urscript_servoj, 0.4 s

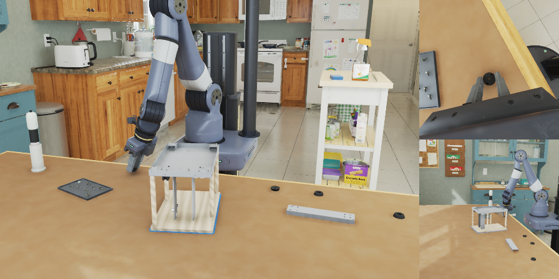R joints 18 35 124 -55 30 134, 307 -174 25, -8 -41 -91, -98 19 1, 28. Torso joints 444. Base. Camera 1422 453 484, -92 -29 -28, -30 95 0
servoj([0.3072, 0.6144, 2.1627, -0.9656, 0.5219, 2.3435])
rq_move(190)
set_torso([0.444])
set_base([0.000, 0.000, 0.0000])

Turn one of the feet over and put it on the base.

servoj([0.5283, 0.5262, 2.1293, -0.2910, 0.4475, 1.3686])
rq_move(193)
set_base([0.000, 0.000, 0.0001])
